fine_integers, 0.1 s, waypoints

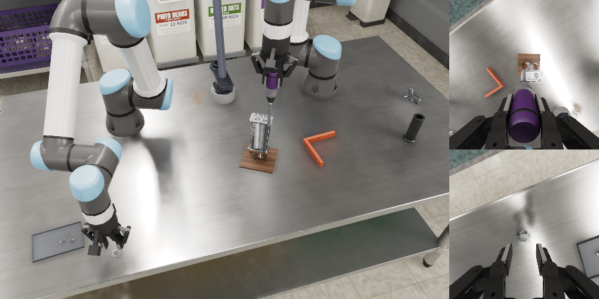R 628 -505 57, 0 0 -100, -35 -94 0, 36. L 408 41 365, 0 1 -100, -50 -87 -1, 32. Camera 1279 -348 1043, -67 19 -72, 27 96 -1
62797,-50513,5699,-30869,5590,8,3601,40777,4110,36527,-30280,8053,-24,3154

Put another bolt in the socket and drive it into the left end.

62729,-50422,5739,-30869,5589,9,3600,40777,4112,36894,-30264,8016,-65,36
